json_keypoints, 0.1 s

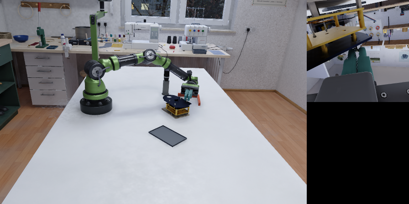R 481 -46 93, -32 -94 -10, 95 -32 -1, 6. Camera 222 -1189 571, 7 91 -41, 100 -5 4
{"arm": {"points": [519.5, 67.4, 104.7, 469.0, -41.6, 93.3, 493.7, -49.9, 93.1]}}

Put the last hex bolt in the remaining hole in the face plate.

{"arm": {"points": [519.2, 67.9, 103.2, 471.6, -42.1, 91.8, 490.5, -48.5, 91.6]}}
